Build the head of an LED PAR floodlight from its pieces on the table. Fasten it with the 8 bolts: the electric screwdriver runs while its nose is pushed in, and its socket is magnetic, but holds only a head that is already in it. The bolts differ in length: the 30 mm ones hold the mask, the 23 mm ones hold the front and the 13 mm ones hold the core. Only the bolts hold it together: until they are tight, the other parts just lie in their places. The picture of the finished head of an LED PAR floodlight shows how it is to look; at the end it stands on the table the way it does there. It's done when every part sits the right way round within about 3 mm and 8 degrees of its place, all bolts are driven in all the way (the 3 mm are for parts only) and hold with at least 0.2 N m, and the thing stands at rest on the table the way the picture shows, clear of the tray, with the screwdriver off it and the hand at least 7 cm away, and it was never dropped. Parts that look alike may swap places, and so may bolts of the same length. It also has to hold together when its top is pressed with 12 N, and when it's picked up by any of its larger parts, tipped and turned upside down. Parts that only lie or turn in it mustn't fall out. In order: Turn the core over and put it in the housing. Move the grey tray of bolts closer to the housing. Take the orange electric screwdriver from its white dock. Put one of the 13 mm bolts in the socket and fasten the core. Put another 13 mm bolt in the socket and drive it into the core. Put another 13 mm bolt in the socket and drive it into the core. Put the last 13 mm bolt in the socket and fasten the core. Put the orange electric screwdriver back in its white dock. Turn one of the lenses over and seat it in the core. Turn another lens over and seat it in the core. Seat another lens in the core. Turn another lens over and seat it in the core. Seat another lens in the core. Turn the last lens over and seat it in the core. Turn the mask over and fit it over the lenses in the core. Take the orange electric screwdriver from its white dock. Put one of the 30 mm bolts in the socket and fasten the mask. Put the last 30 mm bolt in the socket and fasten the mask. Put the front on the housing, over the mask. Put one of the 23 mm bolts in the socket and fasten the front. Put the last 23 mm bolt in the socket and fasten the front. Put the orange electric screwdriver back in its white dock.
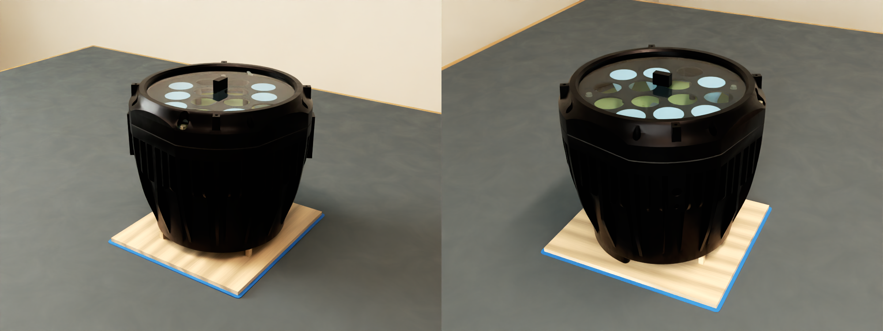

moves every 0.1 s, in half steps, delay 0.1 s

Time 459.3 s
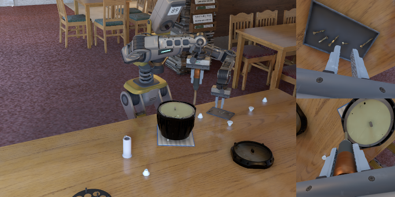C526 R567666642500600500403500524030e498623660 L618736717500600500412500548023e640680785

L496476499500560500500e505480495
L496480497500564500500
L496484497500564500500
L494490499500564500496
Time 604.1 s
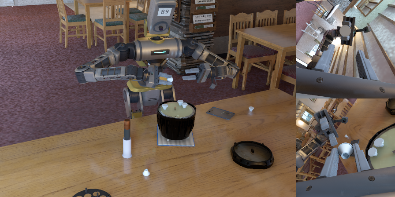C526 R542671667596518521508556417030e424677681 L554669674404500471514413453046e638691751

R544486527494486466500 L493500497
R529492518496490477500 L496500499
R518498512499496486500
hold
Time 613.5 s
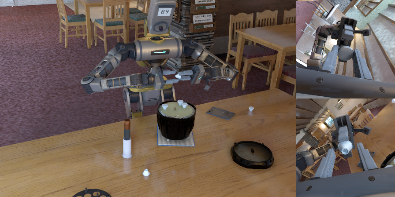C526 R544669670596501528524550417045e427687682 L547669671404500471515413453031e636692745

R438512482505512527500 L510512488504502480500
R436518484507516536500 L510520481504506468500
R438522484510520547500 L509526473506508458500e504442456
R436526484510524553500 L509530465507506450500
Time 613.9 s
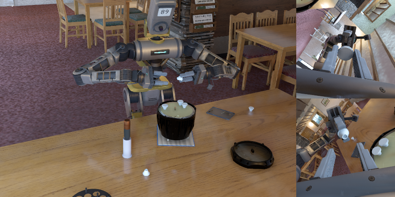C526 R531672666596519520506556418045e415677688 L550672668405514473501413451031e637687742

R436528486510526555500 L508534459509506443500
R433530487510526555500 L506536456511508439500
R432528485510526555500 L506536456511508439500
R430524485510526557500 L508534457509508439500
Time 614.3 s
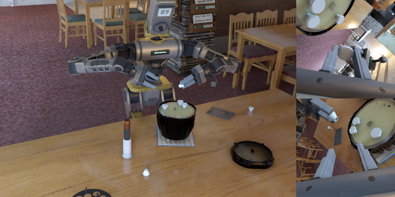C526 R517678663584554506468557424045e409665693 L551679660417552481464424446031e634673728

R432524485512526557500 L510532457508508438500
R432524485512526555500 L510530455509508439500
R431522489510524555500 L510530455509508439500
R430520491510524555500e521480473 L512530456509508441500e413442445
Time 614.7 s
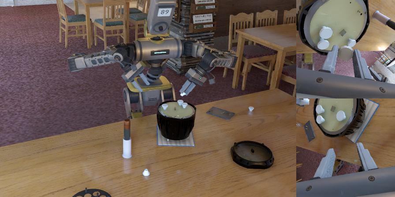C526 R500684660551586497430539440045e411660690 L554687649453588492429457445031e616656710

R432518491510524555500 L512530459508508445500
R438516492509522550500 L511530465507506452500
R448514496509518540500 L507534475505506464500
R460510499506514532500 L505534483503504474500
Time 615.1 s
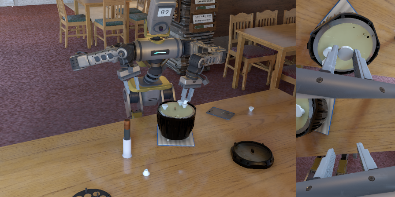C526 R485687658514599497411512456045e415657685 L556693641489599499415490447031e599649701

R474506499504508521500 L504532489501502484500
R486502497504504513500 L501526494501502492500
L500518500
L500510500
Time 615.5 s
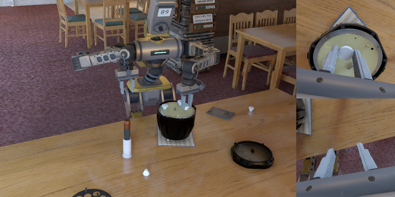C526 R480688658500600500408500462045e417657683 L557700639500600501414500449031e594651700

R500500502
L500502500
hold
hold
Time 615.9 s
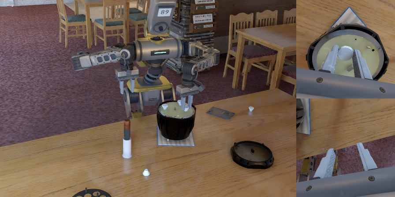C526 R480688658500600500408500462045e417657683 L557701639500600501414500449031e595651700

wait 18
L500502500
L500510498
L501522496
L500522498e500504500
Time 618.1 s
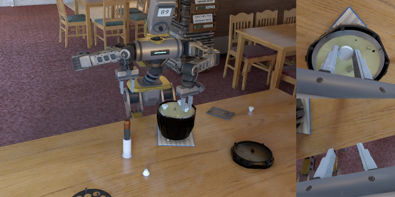C526 R480688658500600500408500462045e417657683 L557702639500600501414500449031e595652700

hold
R500500500 L500502500
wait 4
L500498500
L500496500
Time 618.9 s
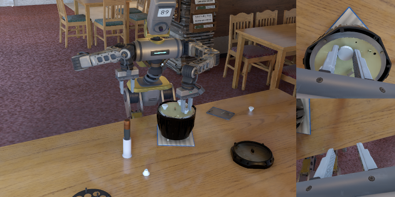C526 R480688658500600500408500462045e417657683 L557704639500600500414500449031e595652700

hold
hold
L500498500
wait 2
L500502500
L500506500
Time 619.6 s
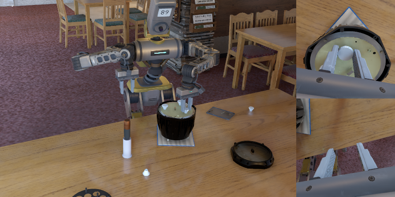C526 R480688658500600500408500462045e417657683 L557703639500600501414500449031e594652700

L500506500
hold
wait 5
L502496498
hold
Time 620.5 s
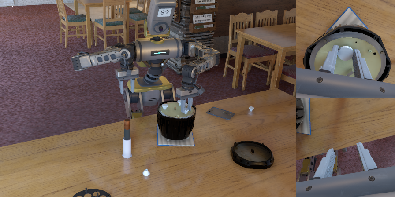C526 R480688658500600500408500462045e417657683 L557704639500600501414500449031e595652700

L500496500
hold
hold
hold
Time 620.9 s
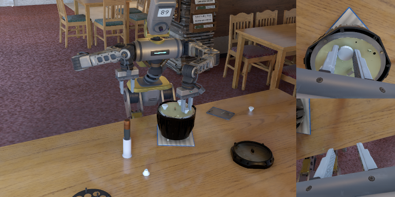C526 R480688658500600500408500462045e417657683 L557703639500600501414500449031e594652700

hold
L500502500
L500506500
L500506500
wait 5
L500502500500500500515
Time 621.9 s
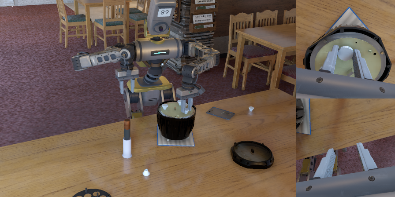C526 R480688658500600500408500462045e417657683 L557704639500600500414500449031e595652700

L500502500500500500508
hold
hold
hold
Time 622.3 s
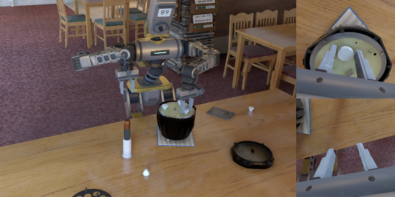C526 R480688658500600500408500462045e417657683 L557704639500600500414500449039e595653700

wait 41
L500498500
L498494500
L500484500
L504474503
L510466510
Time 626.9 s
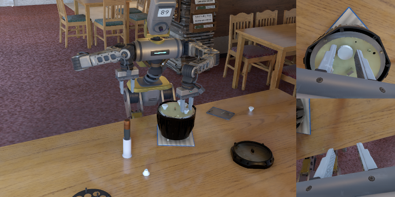C526 R480688658500600500408500462045e417657683 L557702639500600500414500449039e595651700

L518464522
L528466534
L542474549
L549482556
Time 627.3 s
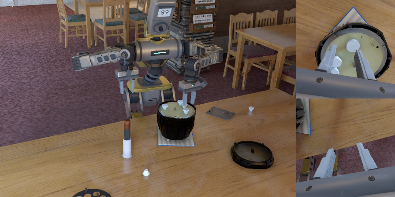C526 R480688658500600500408500462045e417657683 L562695644500600500414500449039e605648704

L549492554
L538498546
L526502533
L517502519
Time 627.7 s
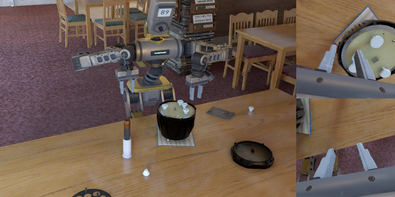C526 R480688658500600500408500462045e417657683 L571693655500600500414500449039e617648711

hold
L502500502
hold
hold
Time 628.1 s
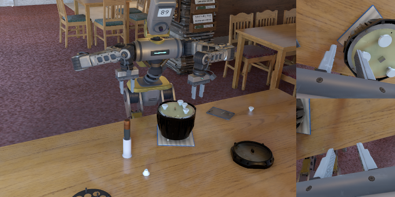C526 R480688658500600500408500462045e417657683 L573693657500600500414500449039e618648712

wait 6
B500500502
R507500497 L506500503500498500500 B500500509
R515500495500496500500 L515500507500496500500 B500500520
R528500493500492500500 L528500513500494500500 B500500531
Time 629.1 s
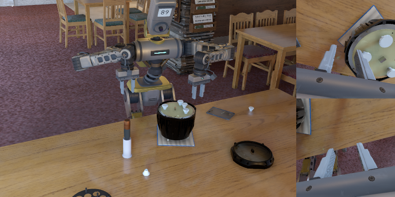C526 R482688657500600500408501461045e418657682 L574693657500600500415500448039e619648713

R534500492500492500500 L533500520500492500500e528496524 B500500541
R536500493500492500500 L534500523500490500500 B500500550
R536500494498492500500 L530502522500490500500 B500500559
R533502496500492500500 L527502521500492500500 B500500566
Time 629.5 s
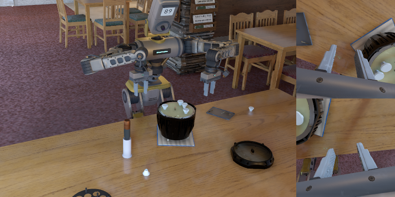C526 R505688652500600501418501443045e441656663 L595693672500600500427500431039e632648737

R529500497500492500500 L523498521500494500500 B500500571
R524498500498494500500 L519498520500494500500 B500500575
R518498501498494500500 L513500517500494500500 B500500578
R514500503 L510500512 B500500580
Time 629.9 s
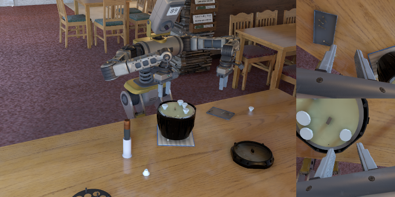C526 R532689653500600500434500425045e464656650 L615693692500600500445500416039e637649760

R508500501500498500500 L505500507 B500500579
B500500577
R496500499 L498500498 B500500573
R491500496500502500500 L496500491 B500500568
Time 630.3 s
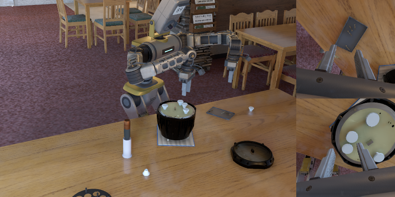C526 R564688661500600500458500409045e501656640 L632693723500600500471500404039e634649797

R487500493500504500500 L493500484500504500500 B500500561
R483500491500506500500 L494500478500506500500 B500500554
R478500488500506500500 L495500475500506500500 B500500545
R474500485500508500500 L491500470500506500500 B500500535
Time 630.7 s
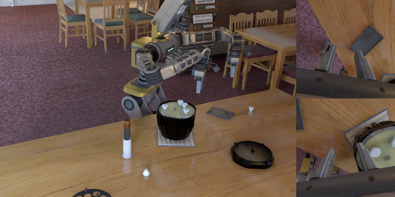C526 R579688669500600500472500404045e519656638 L638693741500600500486500401039e627649812

R471500482500508500500 L490500466500508500500 B500500525
R469500480500508500500 L491500462500510500500 B500500514
R467500480500510500500 L491500460500510500500e497492461 B496500504
R471500480500510500500e460500495 L493500462500508500500 B485500499
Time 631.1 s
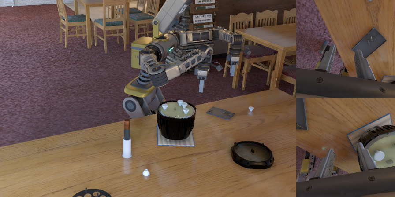C526 R579688670500600500472500404045e517657637 L637693741499600500486500401039e624648810

R476498487500506500500 L493496474500506500500e499496473 B469500499
R485496495e484498497 L492494488 B457500500
B454500501
B461500501
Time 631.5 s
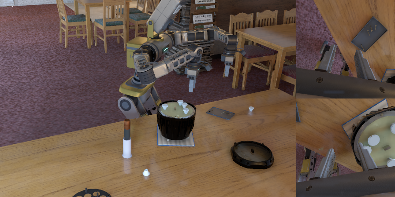C526 R564688672500600500468500405045e503656641 L626692740499600500482500402039e614647811

B475500500
R502500498500502500500 B491500498
R499502496 L503502493500502500500 B501500492
R491502492502504500500 L499502484500504500500 B503500483
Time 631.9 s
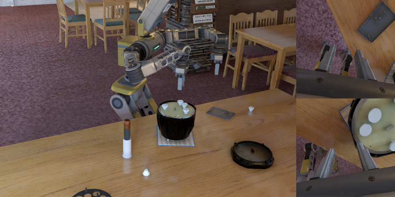C526 R552688677500600500467500405045e492656646 L614693745500600500482500402039e603648816

R478500488502506500500 L491500474500506500500 B501500472
R468498486500508500500 L486498467500508500500 B500500462
R466500485500508500500 L487500463502510500500 B499500453
R468502486500508500500 L486502465500510500500 B499500445
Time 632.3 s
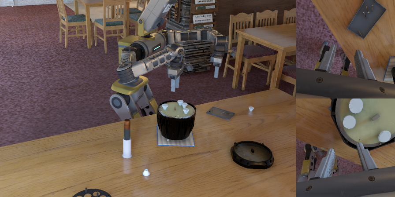C526 R541688670500600500456500410045e477657646 L611693731499600500470500405039e606648802

R468500488500508500500 L484500468500508500500 B500500437
R471498492500508500500 L483498472500506500500 B500500431
R476500496500506500500 L486500477500506500500 B500500426
R480500498500506500500 L487500481498506500500 B500500423
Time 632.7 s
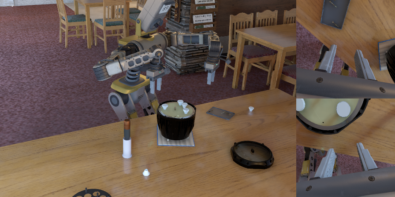C526 R514688662500600500436500423045e446657654 L596693704499600501447500415039e605648774

R484500499 L488500486 B500500421
R488500500500502500500 L491500492500502498500 B500500420
L494500497 B500500421
B500500423
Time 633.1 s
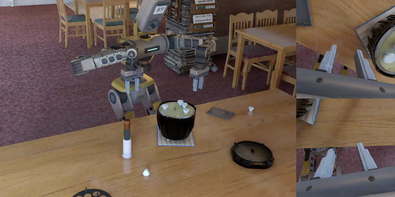C526 R479688662501600500416501446045e409657677 L570693678500600501424501435039e597648740

R504500499 L506500501 B500500426
R509500498500498502500 L509500506500498502500 B500500431
R513500496 L513500508500496502500 B500500438
R520500493500496500500 L519500510500496500500 B500500445
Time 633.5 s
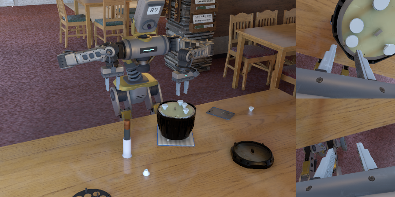C526 R456688668500600500407500464045e392657696 L548693664500600501413500452039e589648720

R522500492500494500500 L524500511500494500500e522494514 B500500453
R524500490500492500500 L526500511500492500500 B500500462
R529500489500492500500 L530500512500492500500 B500500471
R531500486500492500500 L534500513500492500500 B500500481
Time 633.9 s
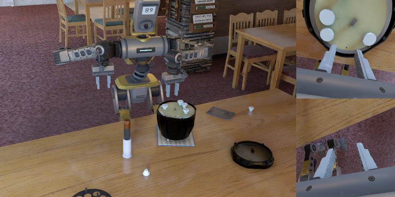C526 R447688672500600500404500473045e386657704 L538693660500600501409500459039e587647712

R534500484500492500500 L536500513500492500500
R533500486500492500500 L536500515500492500500
R529500489500492500500 L530500512500492500500
R518500493 L517500507
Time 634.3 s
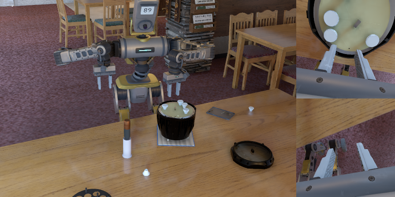C526 R451688670500600500405500470045e390657701 L543693662500600501410500456039e591648714

R507500497500498500500 L506500503
hold
hold
L502500500
R500500500
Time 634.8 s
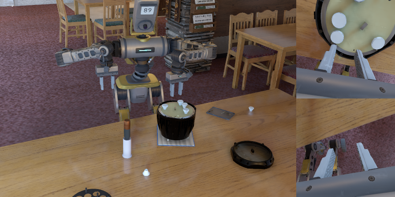C526 R453688669500600500405500468045e391657699 L545693663500600501411500455039e593648715

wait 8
L504498503
L513498507500498500500
L528494513500492500500
L541492520500490500500
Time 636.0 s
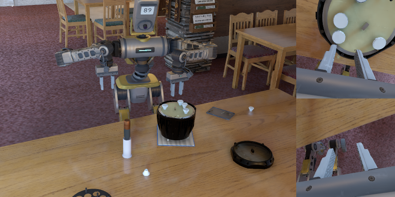C526 R453688669500600500405500468045e391657699 L547693664500600501412500453039e596648717

L558492529500486500500
L576494539500482500500
L587496545500480500500
L592500544500478500500e561502566
